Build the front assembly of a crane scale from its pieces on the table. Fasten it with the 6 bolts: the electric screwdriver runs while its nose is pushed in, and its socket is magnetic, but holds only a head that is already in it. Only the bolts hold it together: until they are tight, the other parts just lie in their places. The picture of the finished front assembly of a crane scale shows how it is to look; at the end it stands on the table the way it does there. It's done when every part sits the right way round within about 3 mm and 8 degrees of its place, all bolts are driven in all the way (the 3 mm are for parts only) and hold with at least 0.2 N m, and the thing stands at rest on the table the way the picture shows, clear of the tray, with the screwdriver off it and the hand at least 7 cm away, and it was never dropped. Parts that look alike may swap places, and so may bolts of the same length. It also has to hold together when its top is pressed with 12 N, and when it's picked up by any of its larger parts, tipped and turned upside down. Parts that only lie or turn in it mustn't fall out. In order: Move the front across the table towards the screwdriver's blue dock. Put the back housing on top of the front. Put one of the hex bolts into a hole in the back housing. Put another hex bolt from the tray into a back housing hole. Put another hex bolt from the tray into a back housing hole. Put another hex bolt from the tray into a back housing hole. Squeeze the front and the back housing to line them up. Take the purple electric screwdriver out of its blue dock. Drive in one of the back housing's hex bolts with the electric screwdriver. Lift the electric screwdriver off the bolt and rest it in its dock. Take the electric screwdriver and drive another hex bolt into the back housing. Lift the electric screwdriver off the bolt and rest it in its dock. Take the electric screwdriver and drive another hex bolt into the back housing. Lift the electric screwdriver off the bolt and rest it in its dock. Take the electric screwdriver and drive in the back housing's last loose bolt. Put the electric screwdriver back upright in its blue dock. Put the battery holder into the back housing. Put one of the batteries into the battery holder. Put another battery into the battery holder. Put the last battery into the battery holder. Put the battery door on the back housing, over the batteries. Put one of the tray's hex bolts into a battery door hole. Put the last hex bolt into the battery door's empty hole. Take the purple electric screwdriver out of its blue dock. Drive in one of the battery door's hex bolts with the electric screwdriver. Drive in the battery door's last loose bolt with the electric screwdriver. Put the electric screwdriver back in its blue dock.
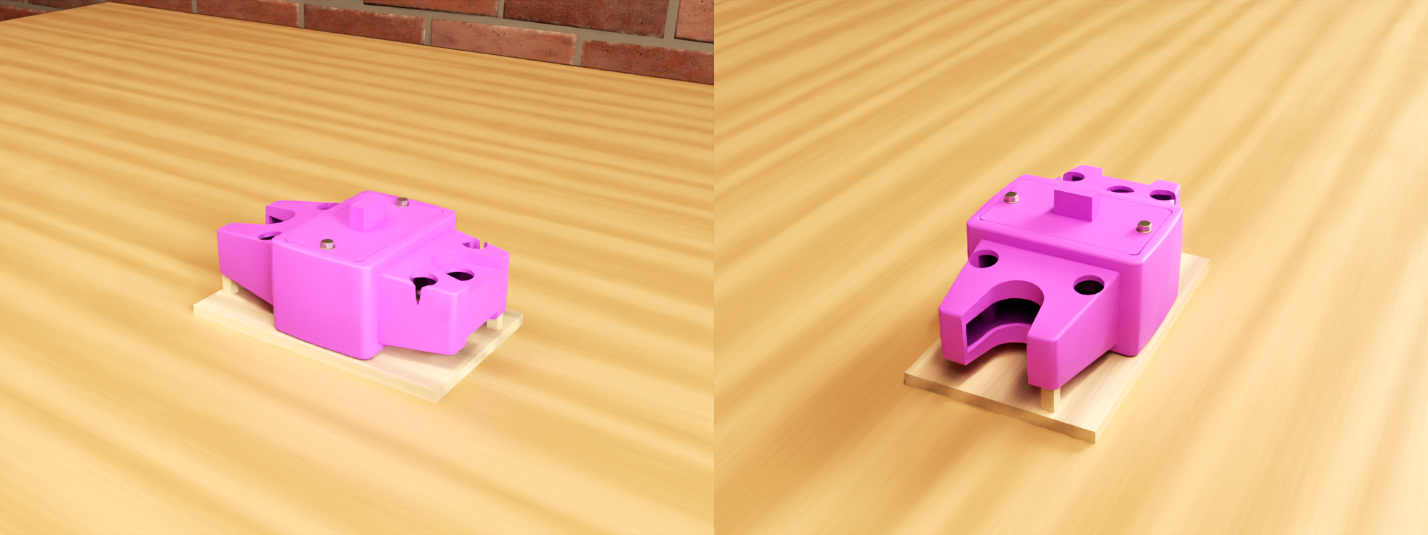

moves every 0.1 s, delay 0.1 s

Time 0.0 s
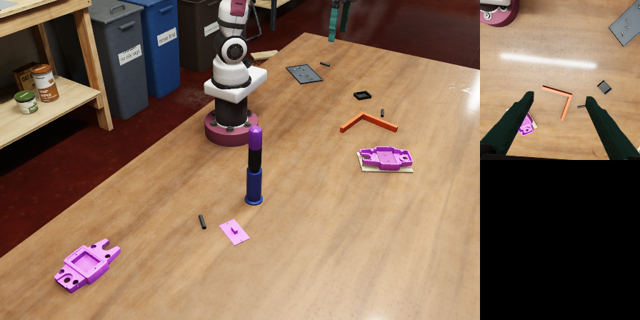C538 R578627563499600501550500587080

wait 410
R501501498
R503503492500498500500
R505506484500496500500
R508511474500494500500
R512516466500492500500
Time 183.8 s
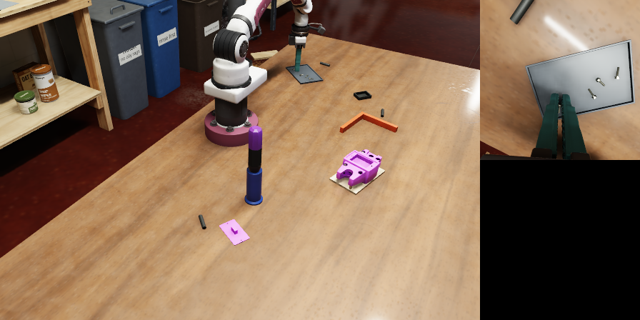C538 R559696646501600499501499400005

R511478492499503497500
R522474485499506495500
R533478476499509492500
R540485468498511489500
R542489462496513488500
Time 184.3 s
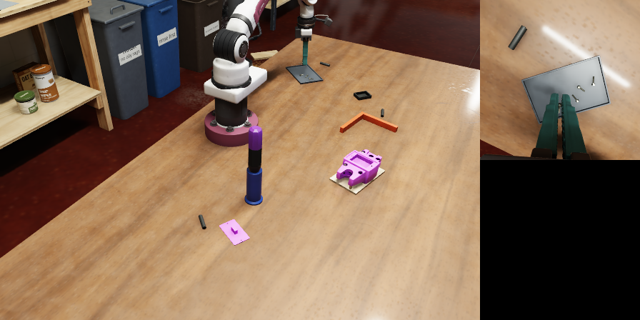C538 R567686640509600498492499400005

R542490460496513488500
R540490458495513488500
R538491456495513488500
R536492454494513488500
R534492452494513488500
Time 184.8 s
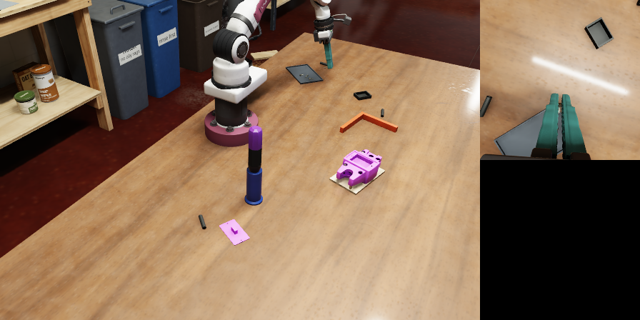C538 R588680619527596488469497405005

R532491450493514488500
R529492448492514488500
R526492447492514488500
R524491447492513489500
R521492445491513489500
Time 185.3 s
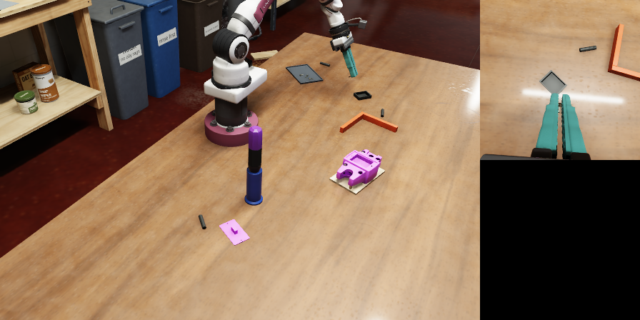C538 R603677593541586470446496416005

R517493444490514489500
R514494444490514490500
R512494444490514491500
R509495443489514491500
R506495441488514491500
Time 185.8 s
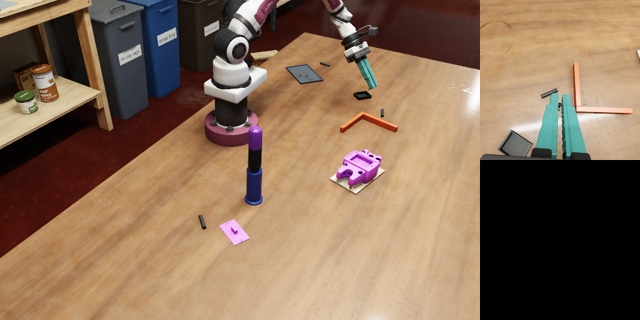C538 R612673564545572447427495432005

R503495441488514492500
R500495441488514492500
R497495442488514493500
R494496442487514493500
R491497442487514494500
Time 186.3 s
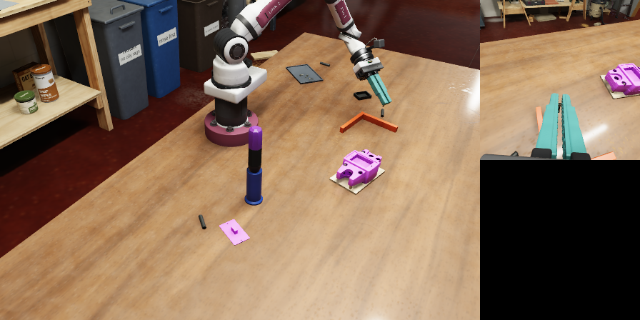C538 R612671531536552422411495456005

R488497443487514495500
R484498445486515495500
R482499447486514496500
R478500448486514497500
R476501450486514498500
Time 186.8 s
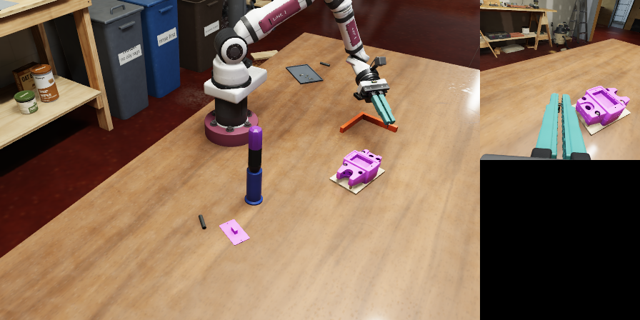C538 R606670505520531407403496478005

R478509458488512498500
R482518469491509499500
R489521483495505499500
R496518493498502500500
R499511498
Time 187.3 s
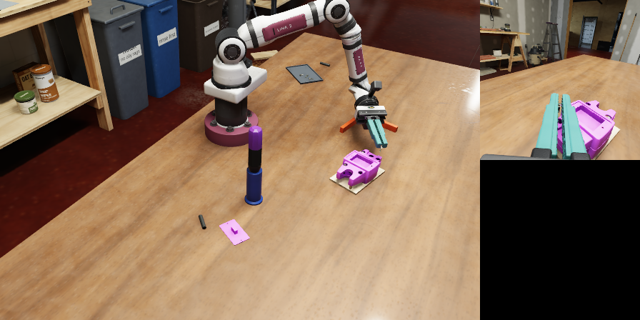C538 R596676486502513401400496497005

R500504500
hold
hold
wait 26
R500502500
R500506500
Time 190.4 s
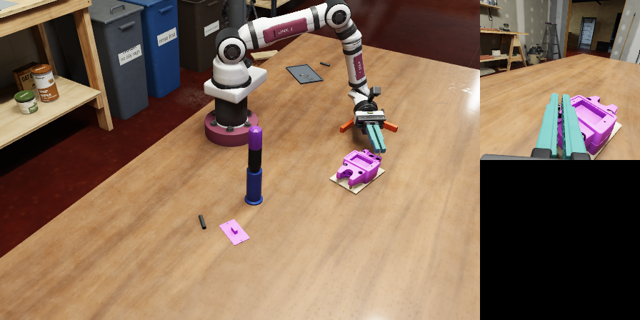C538 R596679486502513401400496498005

R500509500
R500509500
R500506500
hold
hold
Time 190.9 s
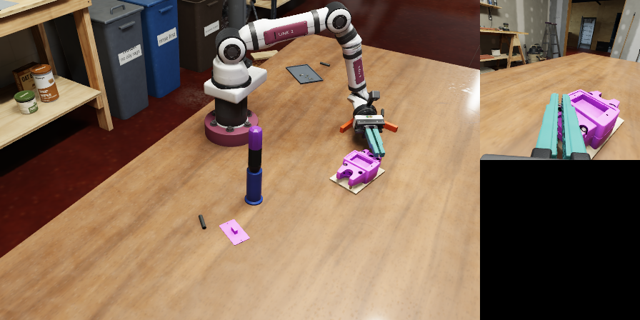C538 R596682486502513401400496498005

hold
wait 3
R500500500501500500500
R500500500502500501500
hold
R500501500501500501500
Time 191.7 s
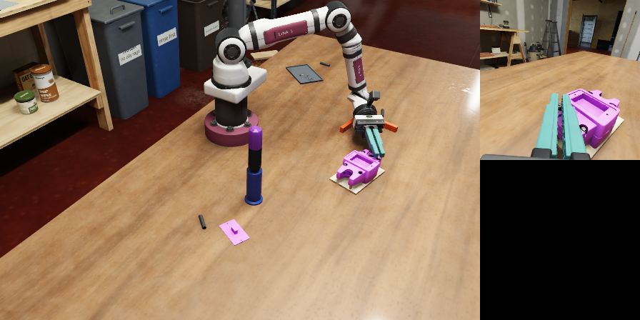C538 R596682486502515401400495497005

hold
R500501500
R500501500
R500502500
hold
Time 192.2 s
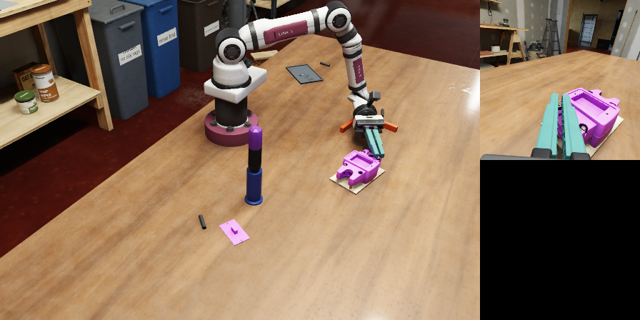C538 R596683486502515401400495497005

hold
hold
hold
hold
hold
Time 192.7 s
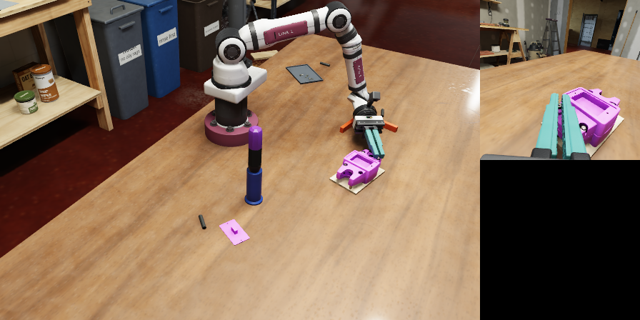C538 R596683486502516401400495497005

hold
R500500500500500500514
R500500500500500500505
hold
hold
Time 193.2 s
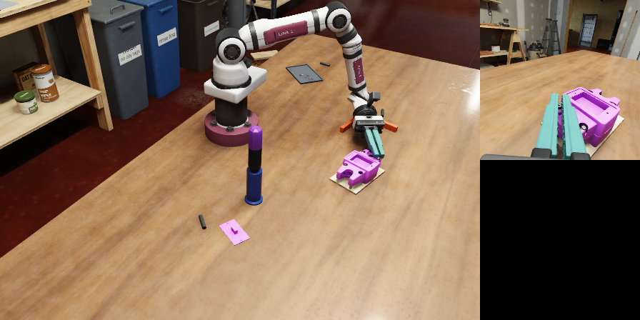C538 R596683486502516401400495497012

hold
R500495500
R500488501
R500482505
R500480508500500500512
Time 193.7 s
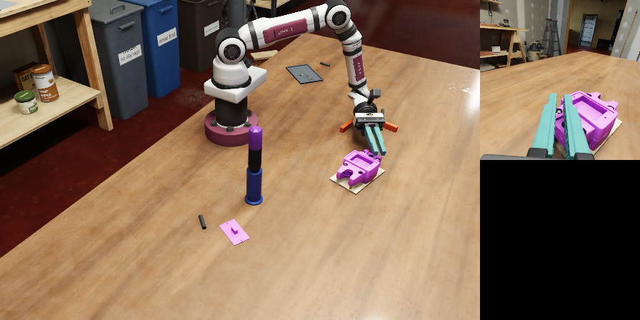C538 R596680486502516401400495497010

R500482508
R500486506
R500492504
hold
hold
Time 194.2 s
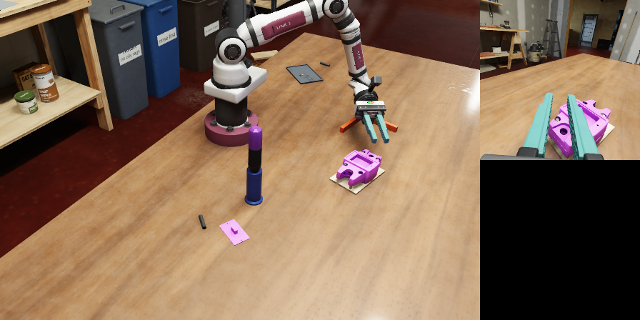C538 R596673489502516401400495497022

hold
hold
hold
hold
hold
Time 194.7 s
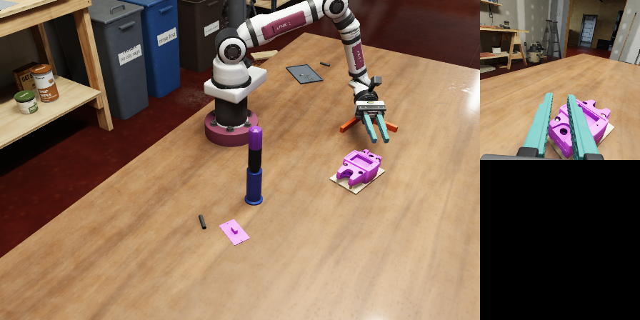C538 R596673489502516401400495497022

hold
hold
hold
hold
hold
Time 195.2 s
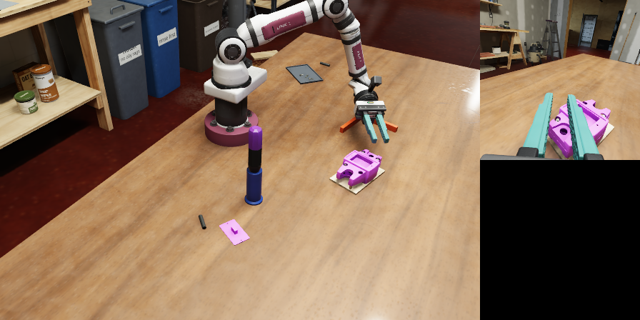C538 R596673489502516401400495497022

hold
hold
hold
hold
hold
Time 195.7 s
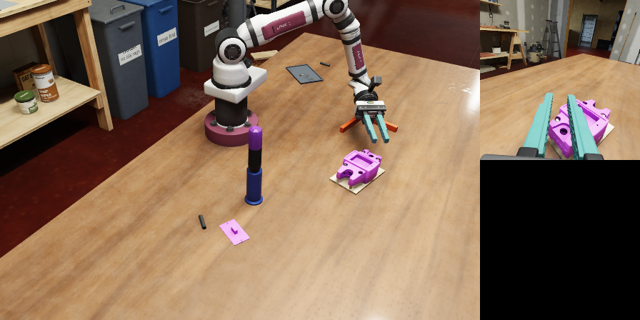C538 R596673489502516401400495497022

hold
hold
hold
hold
hold
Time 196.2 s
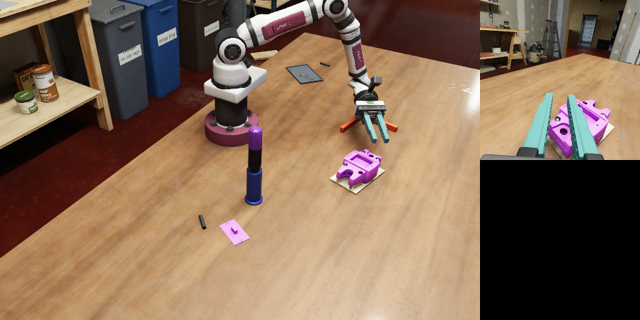C538 R596673489502516401400495497022

hold
hold
hold
hold
hold
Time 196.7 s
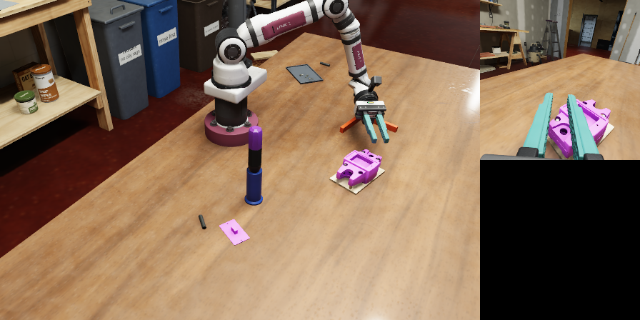C538 R596673489502516401400495497022

hold
hold
hold
hold
hold
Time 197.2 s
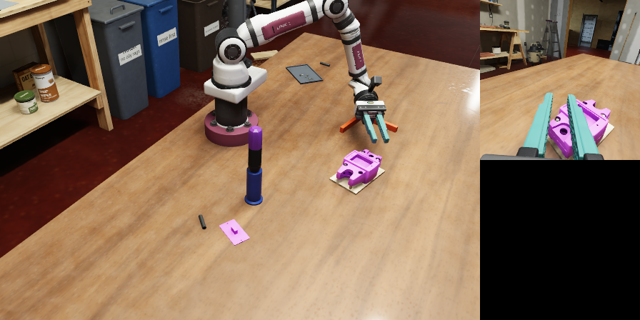C538 R596673489502516401400495497022

hold
hold
hold
hold
hold
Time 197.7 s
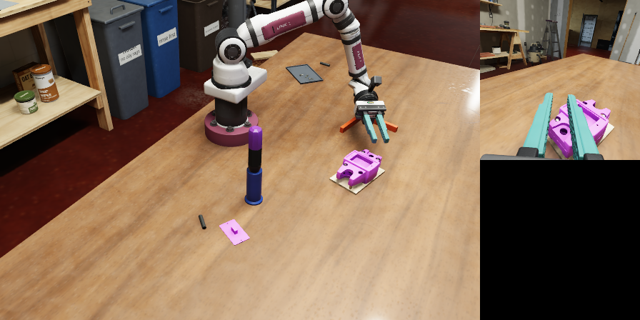C538 R596673489502516401400495497022

hold
hold
hold
hold
hold
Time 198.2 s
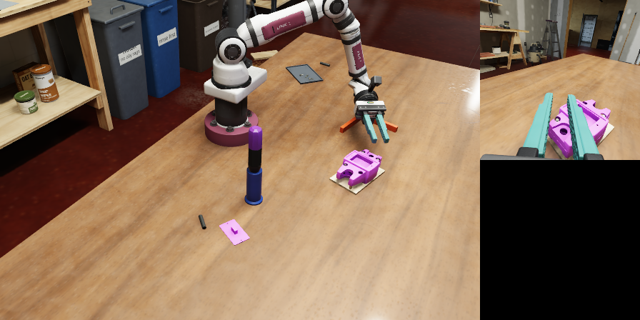C538 R596673489502516401400495497022

hold
hold
hold
hold
hold
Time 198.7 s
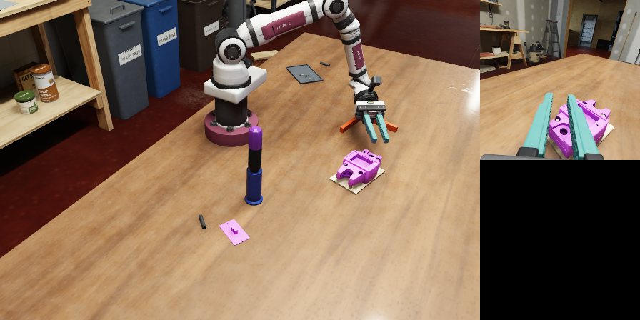C538 R596673489502516401400495497022

hold
hold
hold
hold
hold
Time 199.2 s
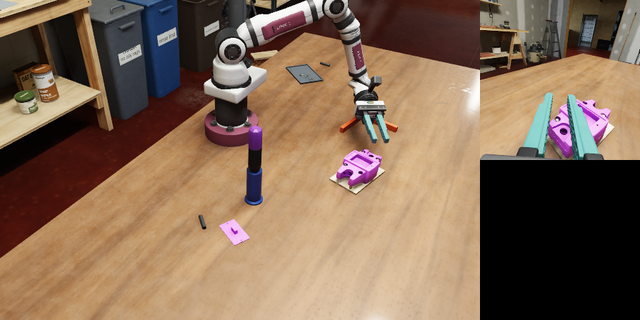C538 R596673489502516401400495497022

R500500501500501498500
R500500503501501496500
R501499507503502492500
R501498510504503488500
R500498512504504485500
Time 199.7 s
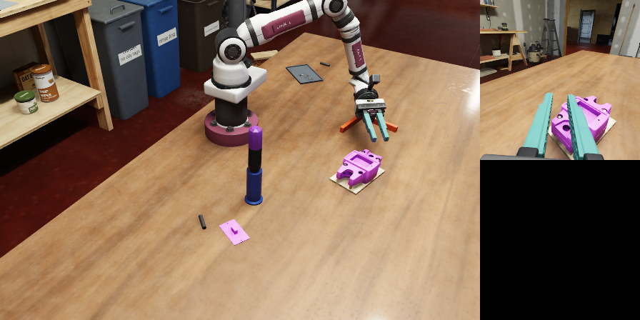C538 R596673492501518402400503499022

R500498514504504484500
R500498516505505484500
R500498516505506483500
R500499516505506483500
R500499515505506483500
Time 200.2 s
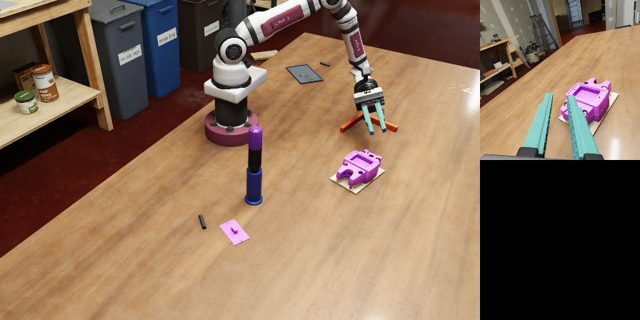C538 R597672500500526403406533509022

R501499516505506484500
R501499517506506484500
R500499517506506484500
R500499517505507484500
R500499518505507484500
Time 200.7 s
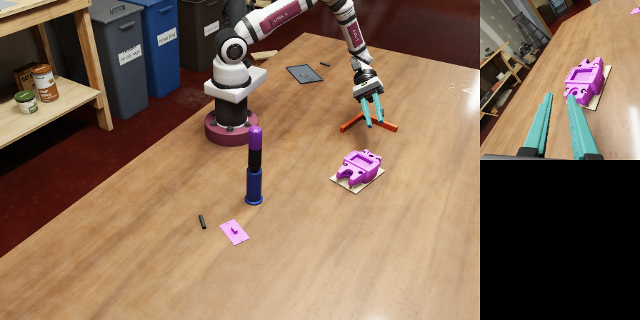C538 R598672509499535406422558523022

R500499518506507484500
R500500518506508484500
R500501519506508484500
R499500520506508485500
R499500519506508485500
